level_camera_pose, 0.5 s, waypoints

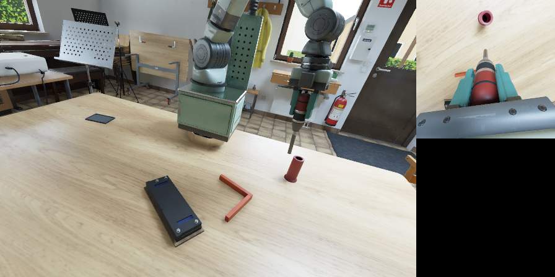R 300 175 533, 5 100 -8, 76 -9 -65, 35. Camera 458, 6 49 87, 99 -12 0
R575544383505600492576491435035

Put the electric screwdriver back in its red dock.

R594547392500600499579499439025
